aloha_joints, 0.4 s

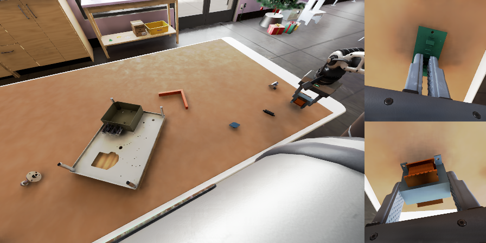R joints 74 95 -100 64 -87 59 -131, 260 -732 816, 4 -21 -98, 98 19 0, 61. L joints 101 95 -131 62 -76 63 -133, 236 692 778, 0 1 -100, -99 11 1, 9. Torso joints 374. Base. Head -25 54. Camera 107 -32 1237, 53 -25 -81, -42 -91 0
[1.755, 1.661, -2.289, 1.074, -1.322, 1.094, -2.322, 0.08, 1.292, 1.662, -1.745, 1.113, -1.514, 1.035, -2.279, 0.55, 0.374, 0.000, 0.000, 0.000, -0.437, 0.944]

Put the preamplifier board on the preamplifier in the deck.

[1.758, 1.665, -2.282, 1.075, -1.329, 1.103, -2.322, 0.06, 1.299, 1.773, -1.684, 1.532, -1.729, 1.163, -1.689, 0.43, 0.371, 0.000, 0.000, 0.000, -0.435, 0.944]
